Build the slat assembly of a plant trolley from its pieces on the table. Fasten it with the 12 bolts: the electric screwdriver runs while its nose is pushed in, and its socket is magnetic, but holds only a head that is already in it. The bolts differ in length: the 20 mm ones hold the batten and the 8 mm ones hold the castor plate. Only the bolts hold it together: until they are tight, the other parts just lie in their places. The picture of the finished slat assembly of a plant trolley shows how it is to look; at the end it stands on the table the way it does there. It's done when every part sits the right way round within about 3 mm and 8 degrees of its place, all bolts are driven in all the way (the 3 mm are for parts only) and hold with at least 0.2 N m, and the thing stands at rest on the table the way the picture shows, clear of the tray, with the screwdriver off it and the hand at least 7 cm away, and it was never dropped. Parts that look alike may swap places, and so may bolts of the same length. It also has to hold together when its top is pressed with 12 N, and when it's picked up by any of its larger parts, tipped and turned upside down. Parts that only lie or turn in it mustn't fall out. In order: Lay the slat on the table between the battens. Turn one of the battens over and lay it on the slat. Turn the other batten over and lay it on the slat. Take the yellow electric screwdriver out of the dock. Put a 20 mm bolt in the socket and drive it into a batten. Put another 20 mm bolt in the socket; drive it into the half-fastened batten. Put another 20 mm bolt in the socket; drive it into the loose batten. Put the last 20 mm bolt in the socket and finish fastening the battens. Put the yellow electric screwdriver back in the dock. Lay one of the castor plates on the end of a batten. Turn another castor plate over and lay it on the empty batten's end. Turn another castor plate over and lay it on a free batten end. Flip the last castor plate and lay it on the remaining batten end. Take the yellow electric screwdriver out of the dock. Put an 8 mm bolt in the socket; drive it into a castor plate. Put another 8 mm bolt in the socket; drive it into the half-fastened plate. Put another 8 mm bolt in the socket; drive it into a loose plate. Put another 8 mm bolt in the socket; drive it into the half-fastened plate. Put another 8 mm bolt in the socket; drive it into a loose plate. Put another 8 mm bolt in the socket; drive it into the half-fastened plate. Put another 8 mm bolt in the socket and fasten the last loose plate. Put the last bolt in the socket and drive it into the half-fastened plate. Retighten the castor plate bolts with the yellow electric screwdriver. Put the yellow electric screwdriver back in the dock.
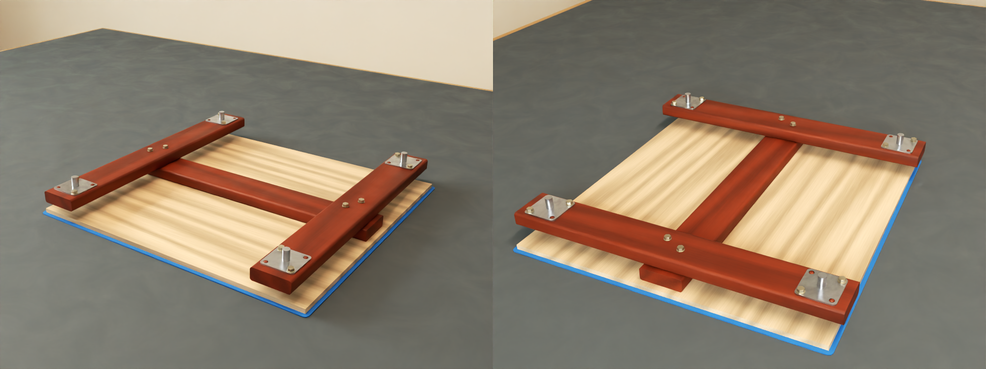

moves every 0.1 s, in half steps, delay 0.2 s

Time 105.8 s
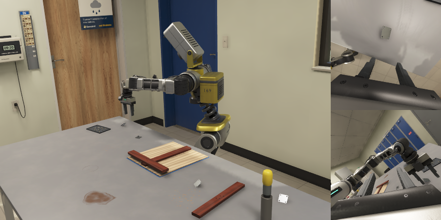C517 R465632842446480419423549540060e560621898 L426680827501600501427500569058e447610757

R487500485500496500500 L489500478500494500500 B496500454
R484500485500494500500e474498502 L485500476500494500500 B497500461
R482500486500494500500 L485500476500494500500 B498500468
R483500483500494500500 L484500475500494500500 B498500475
